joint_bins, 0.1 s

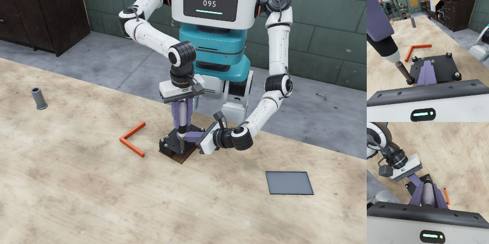R joints 91 -1 -84 54 -93 96 16, 547 15 202, 0 -1 -100, 62 -78 1, 30. L joints 40 14 -33 59 -87 87 -89, 483 -8 67, -24 -86 -45, -96 27 -1, 0. Torso joints 358. Base. Camera 1271 244 918, -70 -22 -68, -29 96 -1

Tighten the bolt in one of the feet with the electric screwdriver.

128 127 128 128 128 128 128 1 128 128 128 128 128 128 128 0 128 128 128 128
